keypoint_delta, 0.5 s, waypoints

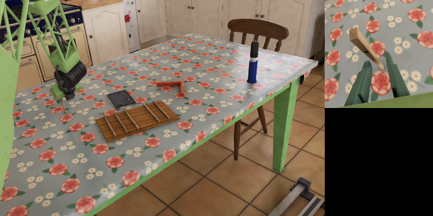R -479 563 1103, -47 72 52, 74 0 67, 30. Base. Camera 633, -4 50 87, 100 7 0

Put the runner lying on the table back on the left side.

R499499500525501521481501480 B500500500
